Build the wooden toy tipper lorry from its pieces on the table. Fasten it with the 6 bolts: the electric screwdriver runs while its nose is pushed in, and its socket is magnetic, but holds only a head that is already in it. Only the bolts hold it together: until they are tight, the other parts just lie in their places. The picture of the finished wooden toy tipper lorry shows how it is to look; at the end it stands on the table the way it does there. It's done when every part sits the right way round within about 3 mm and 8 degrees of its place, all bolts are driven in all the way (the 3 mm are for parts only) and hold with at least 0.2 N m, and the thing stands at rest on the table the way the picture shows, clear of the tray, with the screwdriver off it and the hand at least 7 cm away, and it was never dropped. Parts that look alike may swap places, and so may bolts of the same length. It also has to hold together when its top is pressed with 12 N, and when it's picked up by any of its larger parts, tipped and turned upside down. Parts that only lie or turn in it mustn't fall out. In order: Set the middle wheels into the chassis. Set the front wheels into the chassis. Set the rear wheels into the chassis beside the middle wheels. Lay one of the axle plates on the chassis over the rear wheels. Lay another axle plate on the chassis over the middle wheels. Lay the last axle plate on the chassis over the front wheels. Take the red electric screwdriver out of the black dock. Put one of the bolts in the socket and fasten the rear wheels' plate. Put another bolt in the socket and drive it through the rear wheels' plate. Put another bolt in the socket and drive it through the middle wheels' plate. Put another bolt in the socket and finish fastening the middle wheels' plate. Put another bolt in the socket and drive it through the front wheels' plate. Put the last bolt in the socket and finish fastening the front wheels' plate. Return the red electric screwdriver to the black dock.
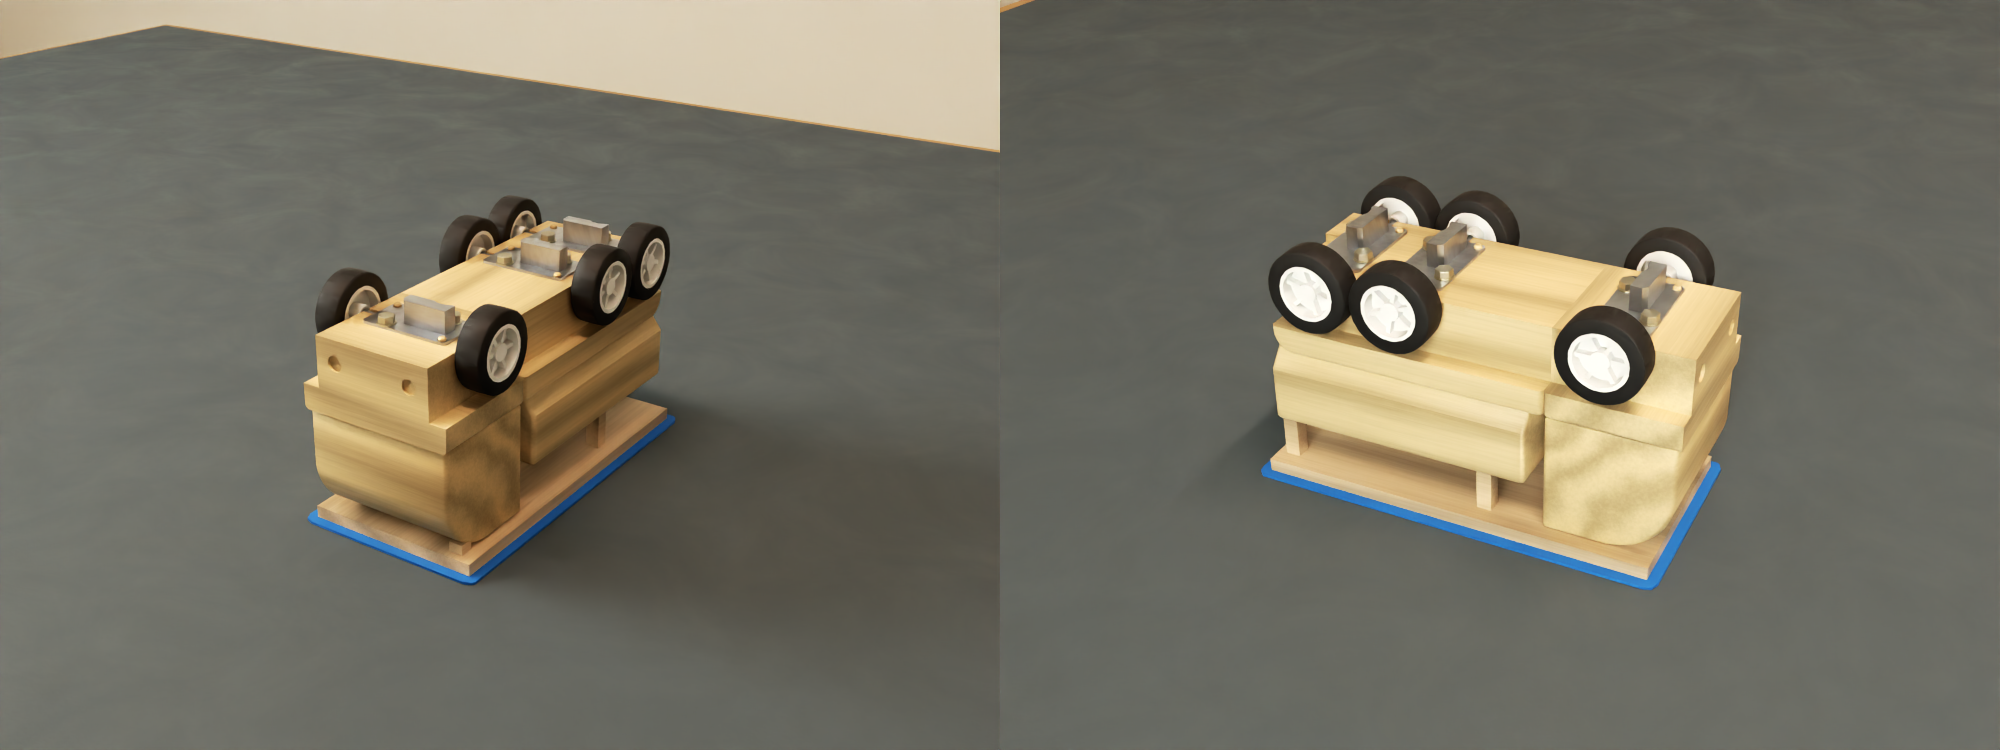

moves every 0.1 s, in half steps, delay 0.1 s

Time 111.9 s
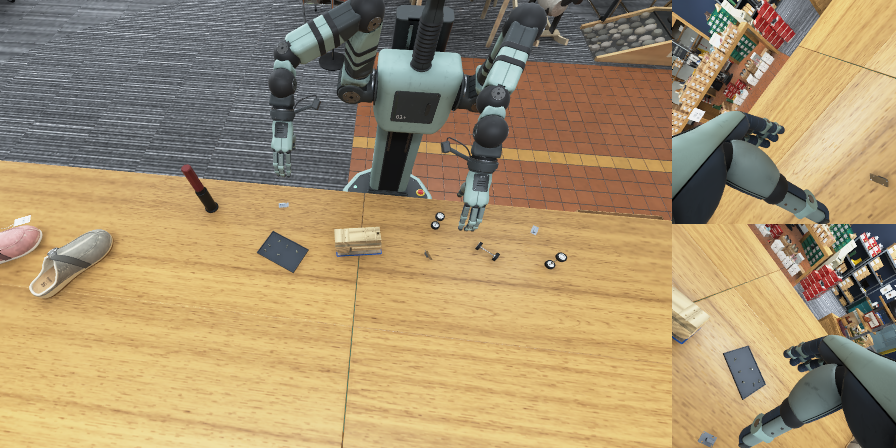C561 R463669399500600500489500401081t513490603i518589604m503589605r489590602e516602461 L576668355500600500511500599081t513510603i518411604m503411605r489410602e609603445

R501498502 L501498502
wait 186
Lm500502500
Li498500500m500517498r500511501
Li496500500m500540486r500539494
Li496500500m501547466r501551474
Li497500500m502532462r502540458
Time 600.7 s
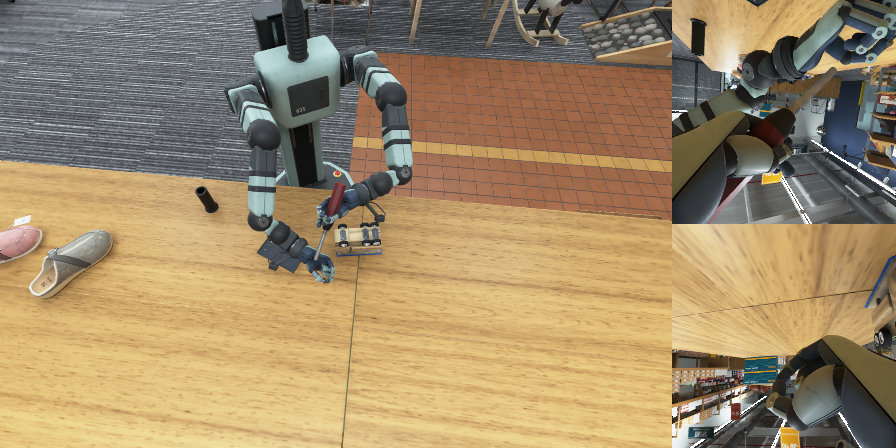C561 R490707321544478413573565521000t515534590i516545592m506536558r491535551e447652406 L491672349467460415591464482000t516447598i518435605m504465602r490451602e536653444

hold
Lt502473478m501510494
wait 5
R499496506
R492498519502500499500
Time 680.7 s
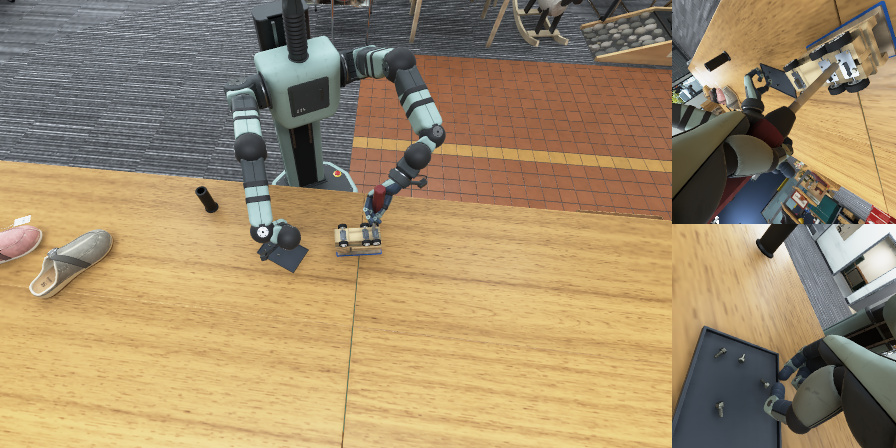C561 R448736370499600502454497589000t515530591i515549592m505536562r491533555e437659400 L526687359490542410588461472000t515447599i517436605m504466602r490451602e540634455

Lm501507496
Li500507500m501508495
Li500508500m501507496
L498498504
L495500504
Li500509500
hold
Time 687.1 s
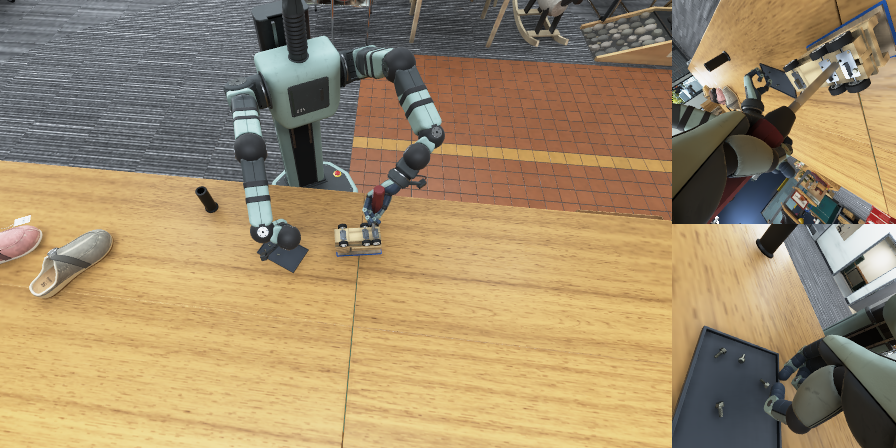C561 R448736370499600502454497589000t515530591i515549592m505536562r491533555e437659400 L525687359490542410588461472000t515446598i518435605m504466602r490451602e540634454

Lm501508495
Lm501508495
L501504504t502473479
L501508504m501507496
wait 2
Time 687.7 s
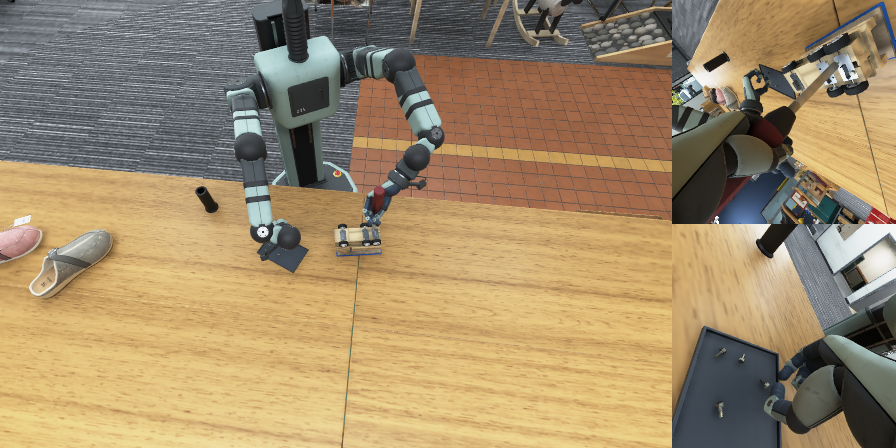C561 R448736370499600502454497589000t515530591i515549592m505536562r491533555e437659400 L525689359490542410588461472000t515447599i518435605m504466602r490451602e540634454

hold
Lm501508496
Lt502473478
Lm501507496
Lm501508495
Lt502474480
Lm501508495
Lm501507496
Lt502473479
hold
Lm501508496
hold
Lm501507496
Lm501508495
hold
hold
hold
Lt502473478
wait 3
Lt502474480
hold
hold
Lt502473479
Lt502473478
hold
hold
Lt502474479
Lt502474480m501508495
hold
Lm501507496
Lt502473479
Lt502473478
Lm501508495
hold
Lt502474480
Li500508500
Lm501507497
Lt502473479
Lm501507496
Lm501509494
hold
Lm501508496
Lm501507496
Lt502473478m501507496
hold
Lm501508495
L498502504t502474480
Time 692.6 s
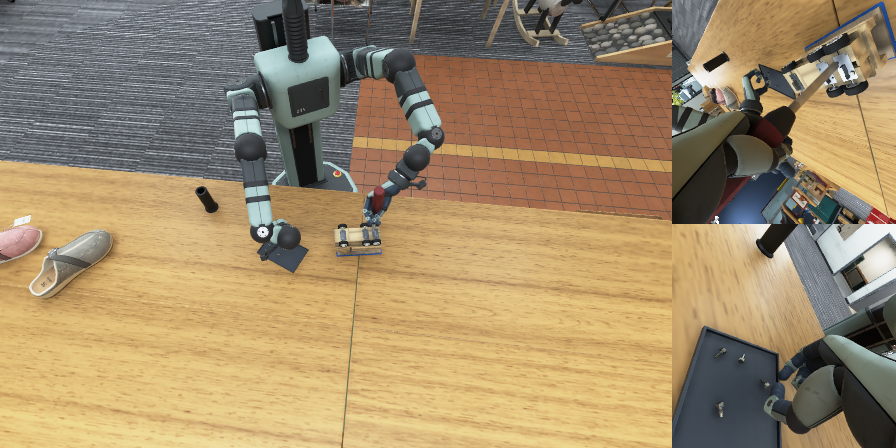C561 R448736370499600502454497589000t515530591i515549592m505536562r491533555e437659400 L525689359490542410588461472000t515446598i518434606m504466602r490451602e540634454

L498506504i500509499
L499510506m501507496
L501512504t502473479i500508500m501506497
Li500506500
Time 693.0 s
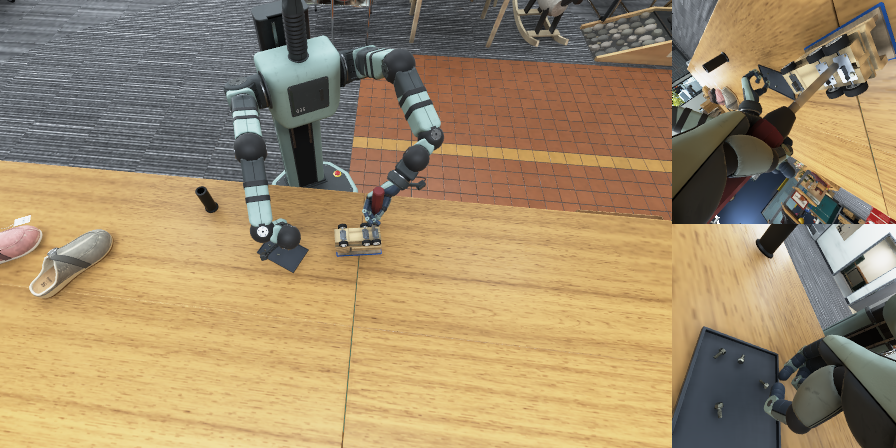C561 R448735370499600502454498589000t515530591i515549592m505536562r491533555e437659400 L525690359490542410588461472000t515447599i518436605m504467602r490451602e540635454

R500500503 Lm501507496
Lt503473478i500508499m501508495
Li500508500m501508496
L501508504i500507500m501507496
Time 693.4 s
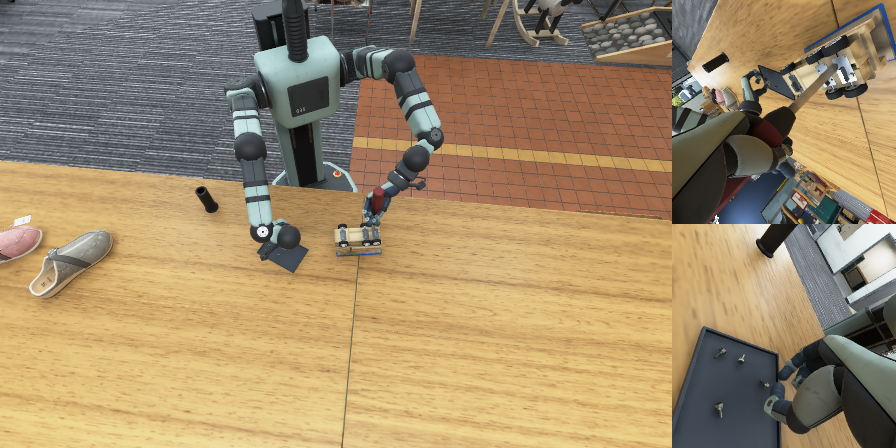C561 R448736370499600502454498589000t515530591i515549592m505536562r491533555e437659400 L525690359490542410588461472000t515447598i518436605m504467602r490451602e540635454

Lt503474479
Lm501508495
Lt503474480i500508500m501508495
hold
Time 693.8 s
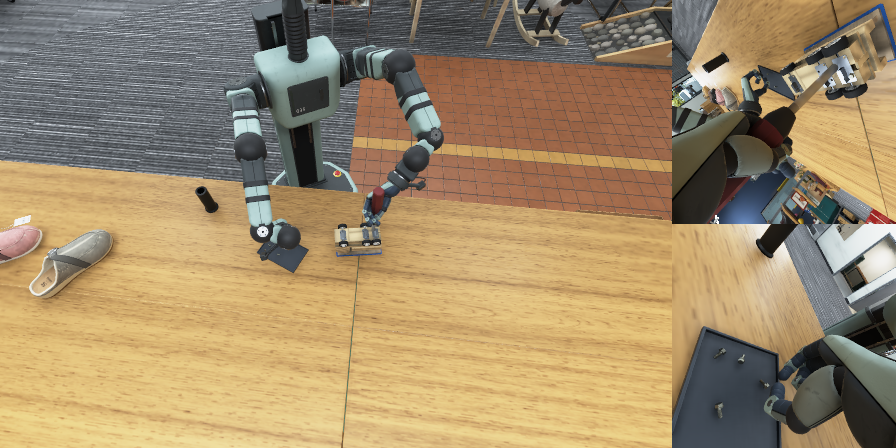C561 R448736370499600502454497589000t515530591i515549592m505536562r491533555e437659400 L525690359490542410588461472000t515446598i518435605m504467602r490451602e540635454

Lm501507496e495510491
hold
R497504503 L500506503500500500500t503473478
R493514501500496500500
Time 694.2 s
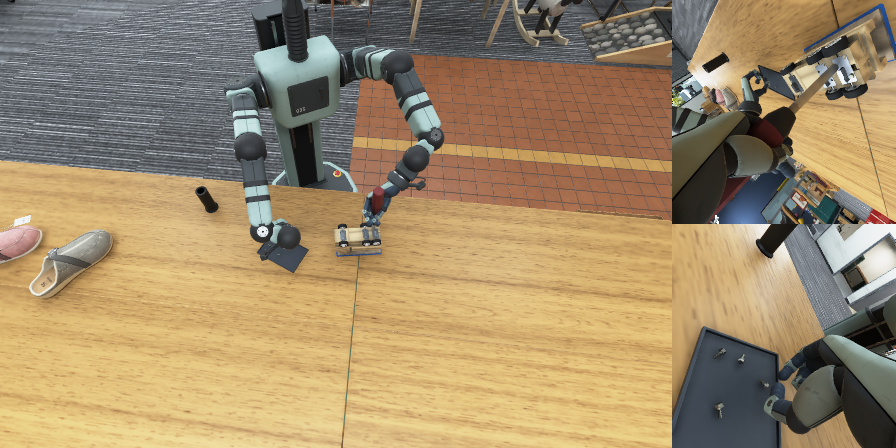C561 R448736370499600502454498589000t515530591i515549592m505536562r491533555e437659400 L525690359490542410588462472000t515447599i518434606m504467602r490451602e539635453

R490522500500494500500 Lt503473479
R494524502 L500508503
R497520503500498500500
hold
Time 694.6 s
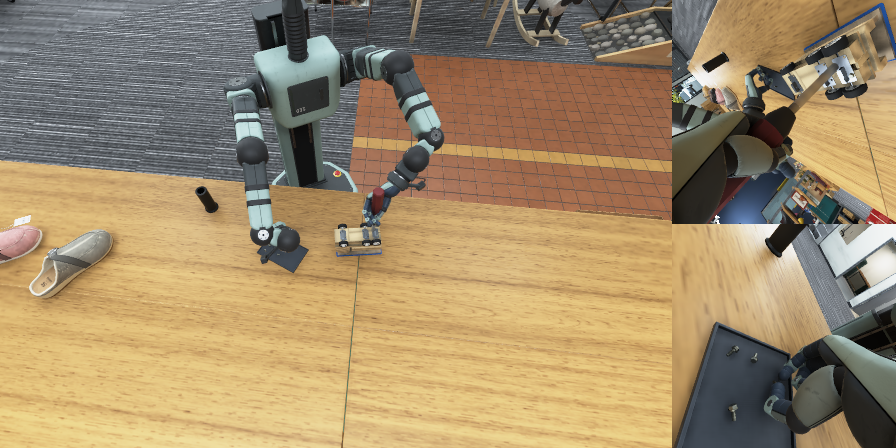C561 R447740370499600502451497587000t515530591i515549592m505536562r491533555e438662400 L525690359490542410588462472000t515447599i518434606m504467602r490451602e539635453

hold
hold
hold
hold
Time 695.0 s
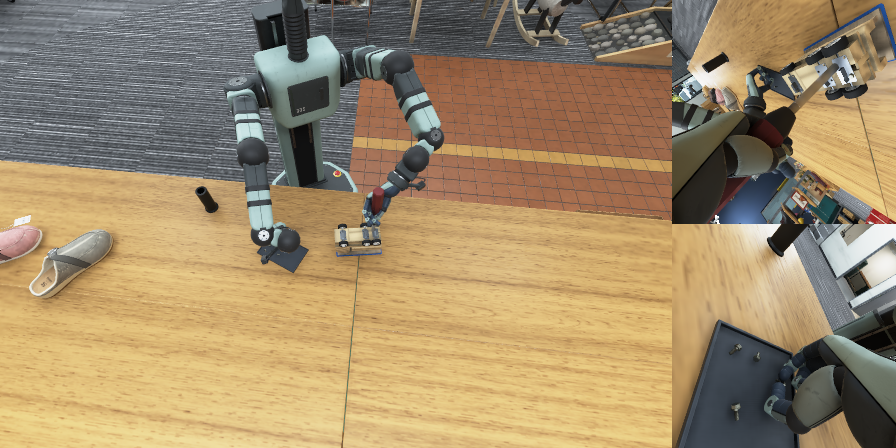C561 R447741370499600502451497587000t515530590i515548591m505536562r491533555e438663400 L525690359490542410588462472000t515447599i518434606m504467602r490451602e539635453

hold
Ri499501501 L500508503
Rt500501501i500500501
Rt500504501i500496501
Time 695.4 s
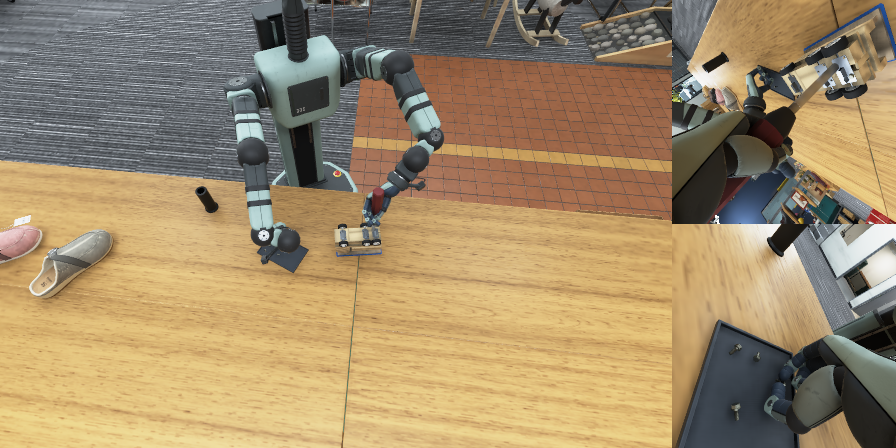C561 R447741370499600502451497587000t514530590i515548591m505536562r491533555e438663400 L525690359490542410588462472000t515447599i518435606m504467602r490451602e539635453

Rt500504500
Rt500504500i501495500
Rt500502500i500498500 L501508502
Rt500501499i500499499m500500499r500500499
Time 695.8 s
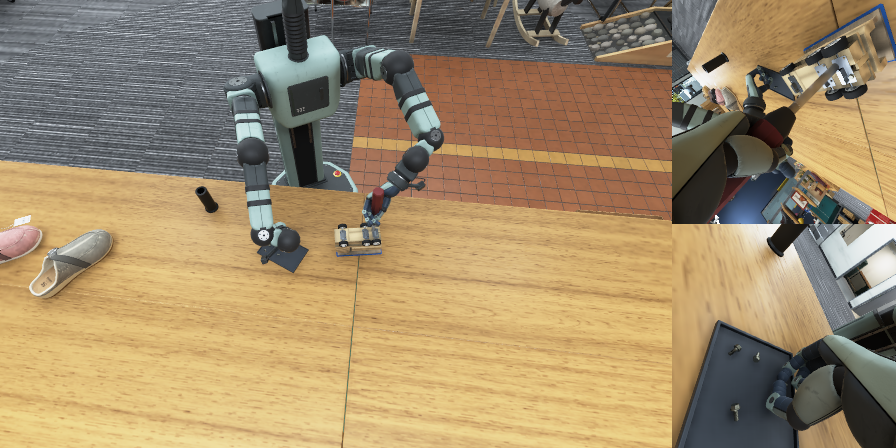C561 R447741370499600502451497587000t514534591i516545592m505536562r491533555e438663400 L525690359490542410588462472000t515447599i518435606m504467602r490451602e539635453

Rm500500498r500500498
Lm501506497
R500502503m500500498r500500498 Lm501507496
Rm500500498r500501498
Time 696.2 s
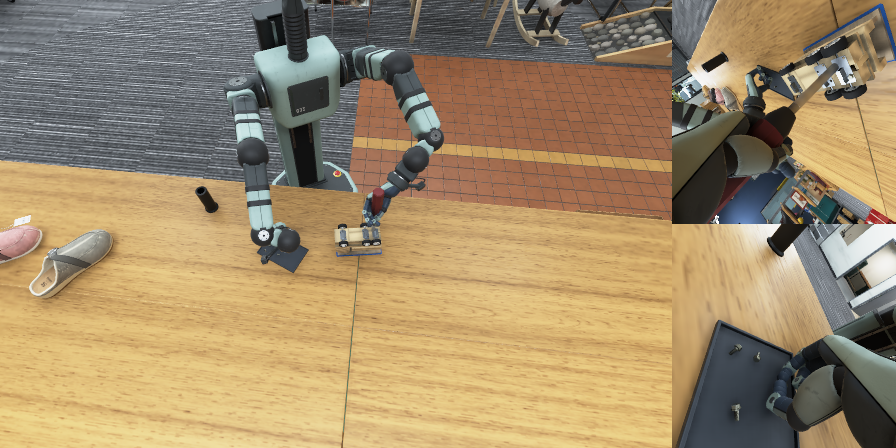C561 R447741370499600502451497587000t514534590i516545591m505536560r491533554e438663400 L525691359490542410588462472000t515447599i517434606m504466602r490451602e539635453

Rm500500498
hold
L501508504
R500498503
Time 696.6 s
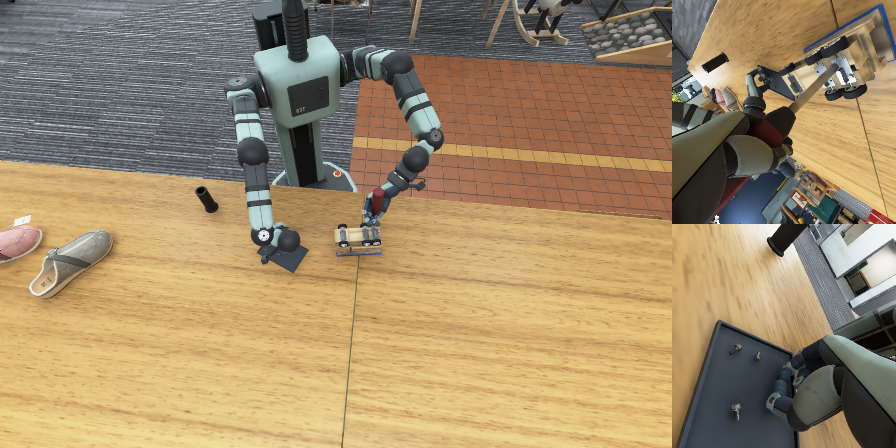C561 R447741370499600502451497587000t514534590i516545591m506536558r491534552e438664400 L525691359490542410588462472000t515447599i517434606m504466602r490451602e539636453

R500492503
R500486503
R500482503
R498480504
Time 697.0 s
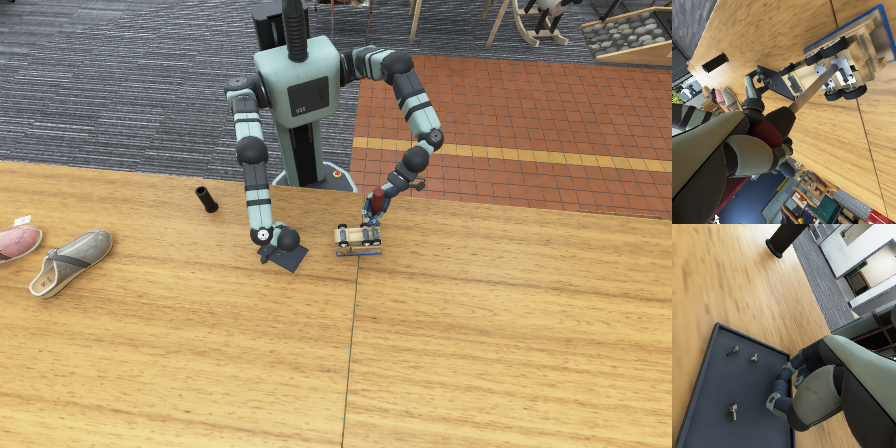C561 R447739370499600502451497587000t514534590i516545591m506536558r491534552e438662400 L525691359489542410588462472000t515447599i517434606m504466602r490451602e539635453

R498478504
R500484503
hold
hold
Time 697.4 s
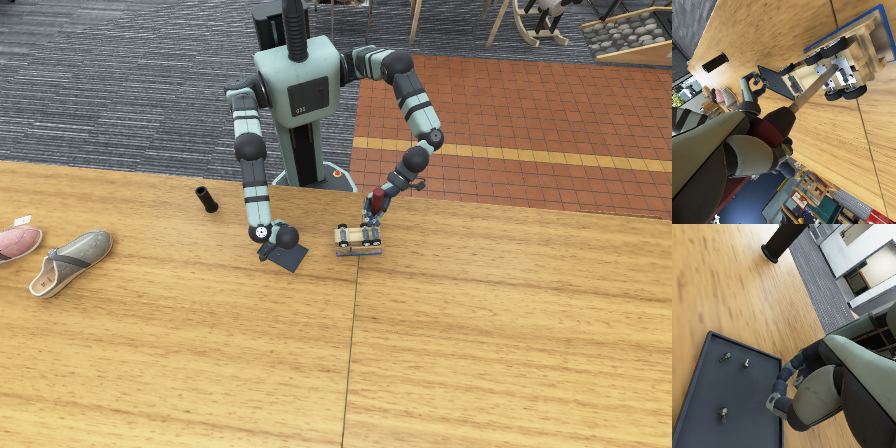C561 R446736370499600502451497587000t514534590i516545591m506536558r491534552e437659400 L525691359490542410588462472000t515447599i517434606m504466602r490451602e539635453

hold
hold
hold
L500504503
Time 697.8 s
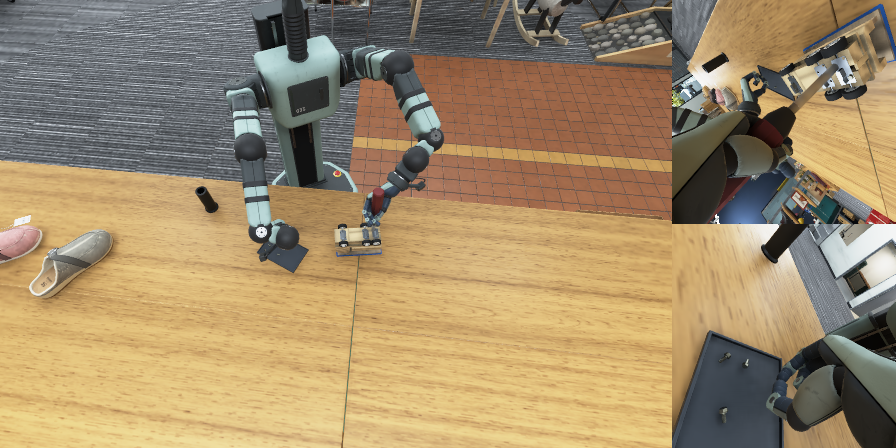C561 R446736370499600502451497587000t514534590i516545591m506536558r491534552e437659400 L525691359490542410588462472000t515447599i517434606m504466602r490451602e539635453

L501498502
L501492502
L501486504
L499476506t503473479
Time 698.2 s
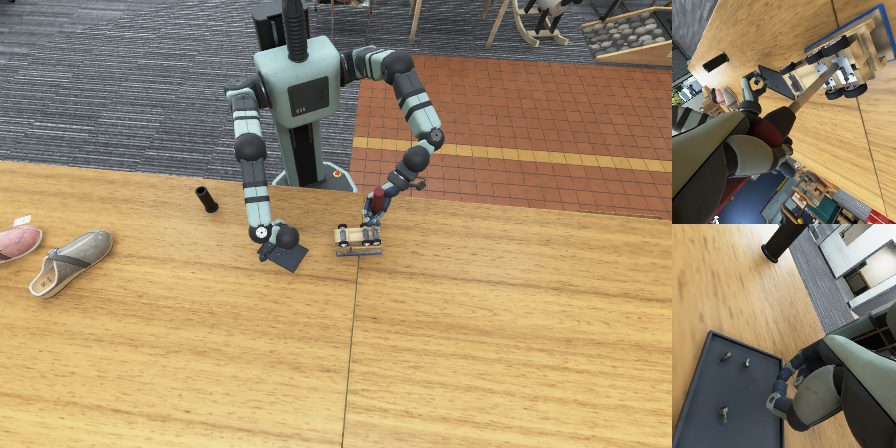C561 R446736369499600502451497587000t514534590i516545591m506536558r491534552e437659400 L525690359490542410588462472000t515447599i517434606m504466602r490451602e539635453

L499466506
L499472506
L498486504m501507497
hold
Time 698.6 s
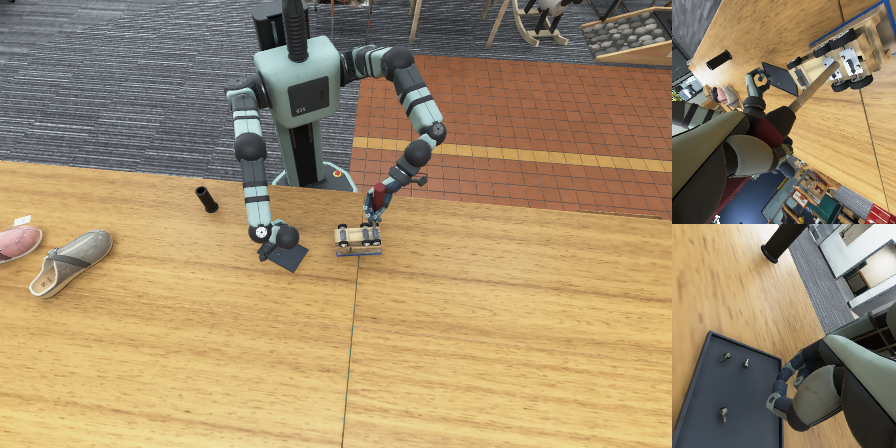C561 R446736370499600502451497587000t514534590i516545591m506536558r491534552e437659400 L525685359490542410588461472000t515447599i518434606m504466602r490451602e539633454

Lm501507496
Lm501508495
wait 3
Rt501501500
hold
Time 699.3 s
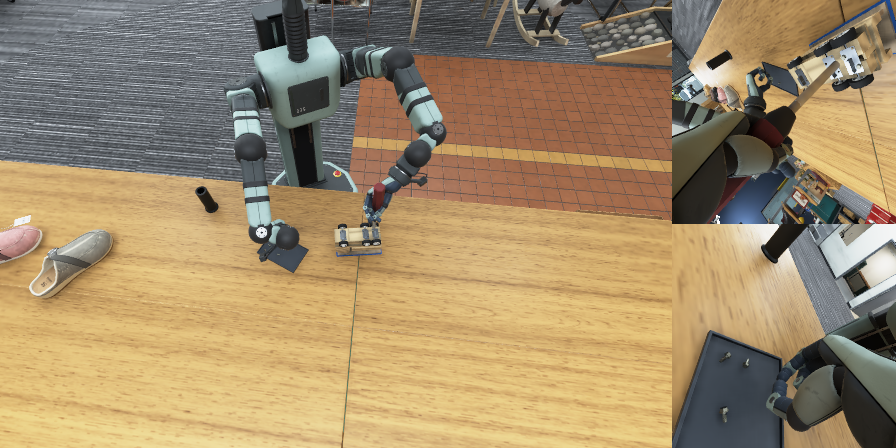C561 R446736370499600502451497587000t514534590i516545591m506536558r491534552e437659400 L525685359490542410588461472000t515447599i518434606m504466602r490451602e539633454

hold
Ri500498499
hold
hold
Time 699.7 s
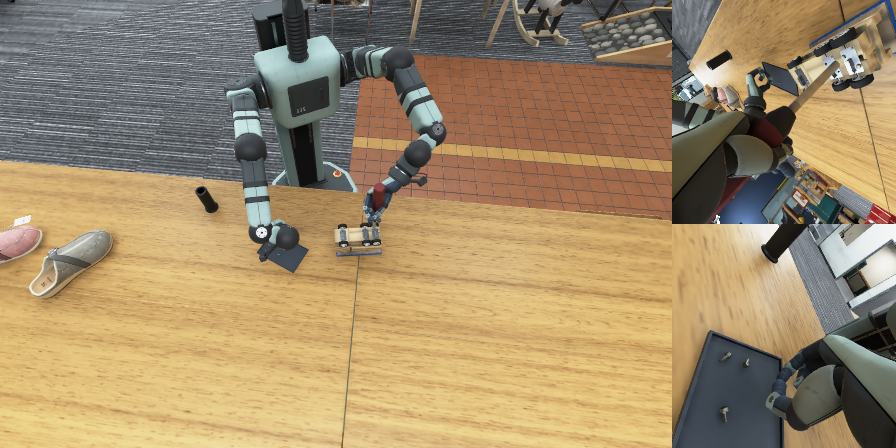C561 R446736370499600502451497587000t515534590i516545591m506536558r491534552e437659400 L525685359490542410588461472000t515447599i518434606m504466602r490451602e539633454

hold
hold
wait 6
Rt499501499
hold
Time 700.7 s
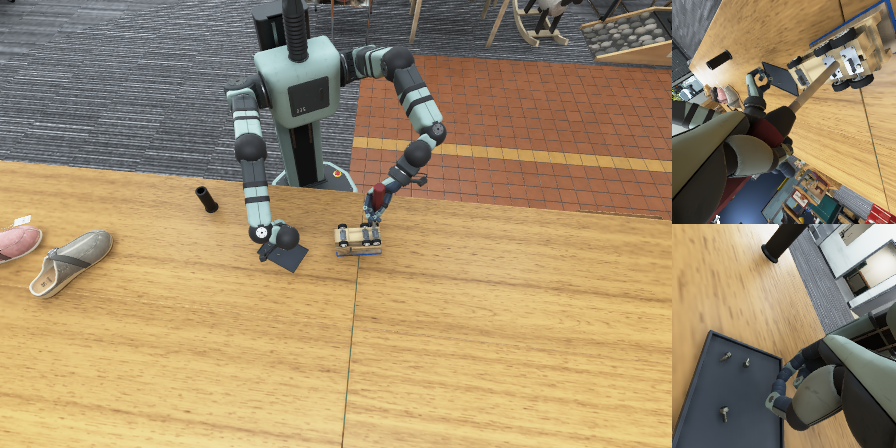C561 R446736370499600502451497587000t515534590i516545591m506536558r491534552e437659400 L525685359490542410588461472000t515447599i518434606m504466602r490451602e539633454

hold
hold
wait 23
R502496506499502498500 L498498504501500502500
R509484514499508496500 L492496506509498505500
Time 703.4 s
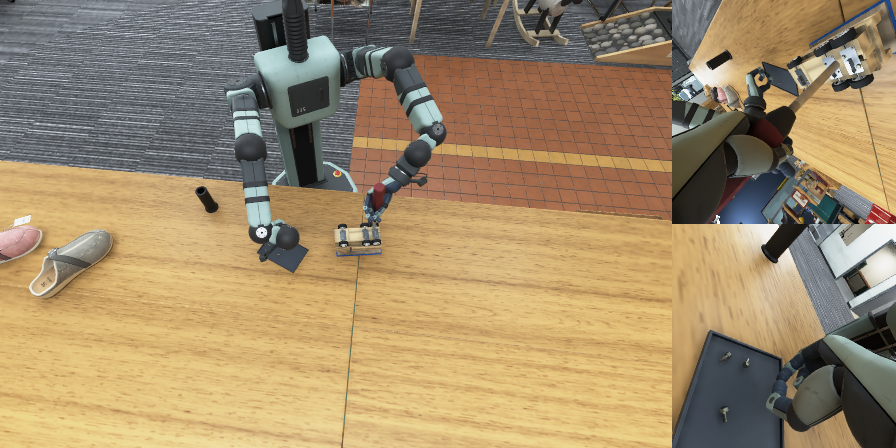C561 R446736370499600502451497587000t514533590i516545591m506536558r491534552e437659400 L525685359490542410588461472000t515447599i518434606m504466602r490451602e539633454

R523474525499516493500 L488496507518498509500
R543478543500530484500 L481498508522496511500
R558488556501542479500 L479504509524494514500
R565492564504548476500t501501500 L478506510526494513500
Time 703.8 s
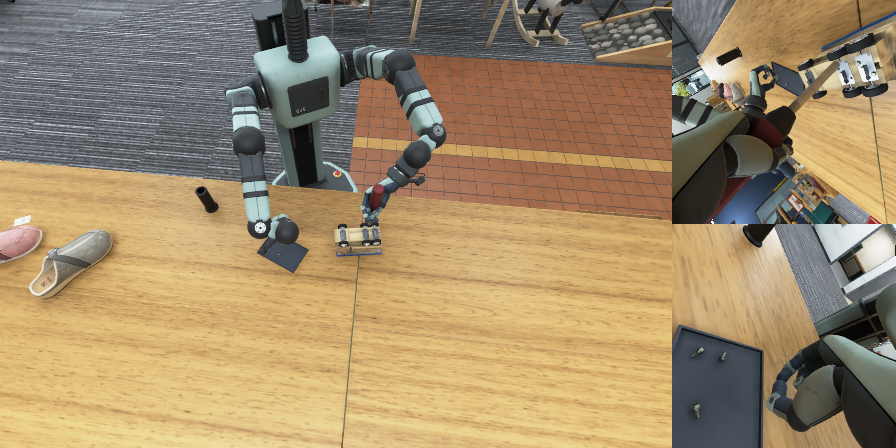C561 R452732374506600502463500593000t514533590i516545591m506536558r491534552e437653402 L523685359489550414591470470000t515447599i518434606m504466602r490451602e540635453

R569492565505550475500 L478508510526494513500
R570492567507550474500e505454519 L476510512526492513500
R570492567510550471500 L476512515529492513500
R570490567513548471500 L473512514527492511500
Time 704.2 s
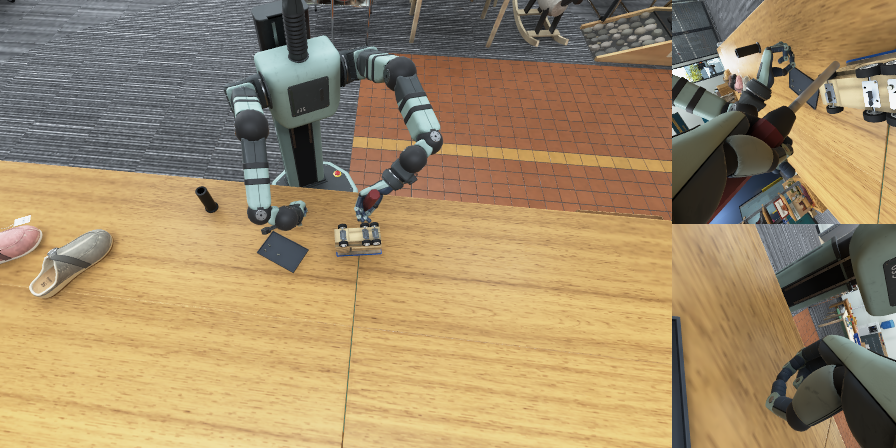C561 R467731387523597500499501600000t515533590i516545591m506536558r491534552e441642407 L518688361487564425594485471000t515447599i518434606m504466602r490451602e541639452

R569490565514546473500 L474514513526492513500
R567492564517546473500 L474516516526492513500
R567492564519546472500 L478516518526492510500
R567492564521544472500 L477516519525492508500
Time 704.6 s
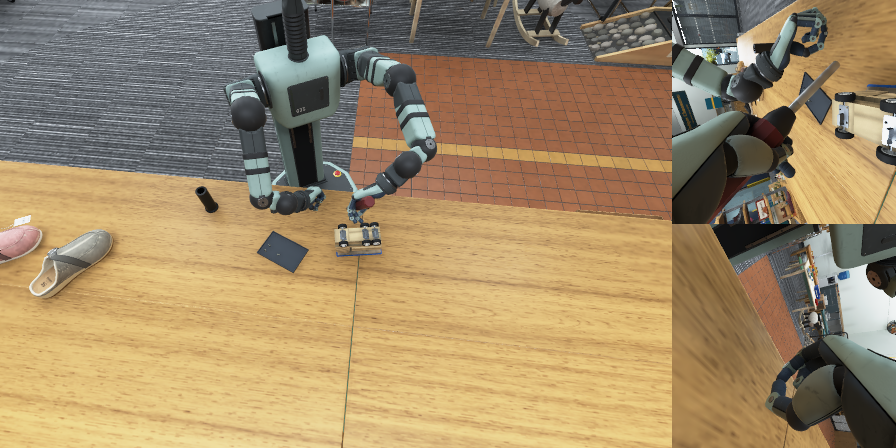C561 R483729401542591498532487594000t515533590i516545591m506536558r491534552e440636409 L512692363485577438597499475000t515447599i518434606m504466602r490451602e542643450

R564490556523540474500 L478516520523490507500t502474480
R555484533516530479500 L480514519521492506500
R543478509511520486500 L483510517518494506500
R530476486 L486510514515494506500
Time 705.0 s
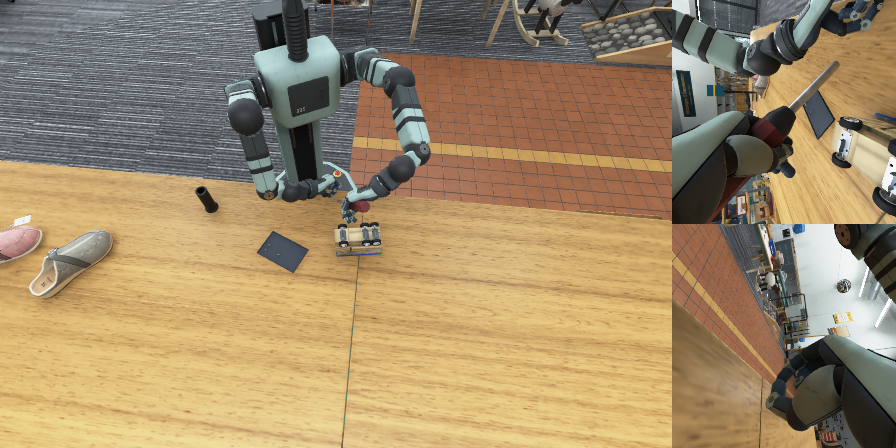C561 R497727412557582496553466578000t515533590i516544591m506536558r491534552e438637408 L508696367483586451598509482000t515447599i518435606m504466602r490451602e541644449

R519478476 L489506512511496504500
R510484484 L492502509507498502500
Rt499501499 L498498507
hold
